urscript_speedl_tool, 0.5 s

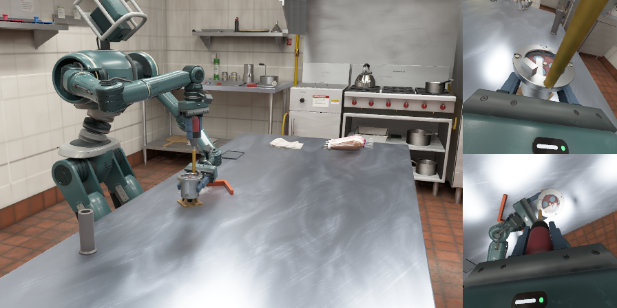R -126 314 1569, 1 100 -2, -60 -1 -80, 36. L -139 492 1528, -37 30 -88, -92 0 39, 63. Base. Camera 553, 0 24 97, 100 -1 0

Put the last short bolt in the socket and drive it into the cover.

speedl(in_tool([0.000, 0.002, -0.016, 0.00, 0.00, 0.00]), a=5) # right
rq_move(255) # right
speedl(in_tool([0.000, 0.000, 0.000, 0.00, 0.00, 0.00]), a=5) # left
rq_move(133) # left
set_base([0.000, 0.000, 0.000])
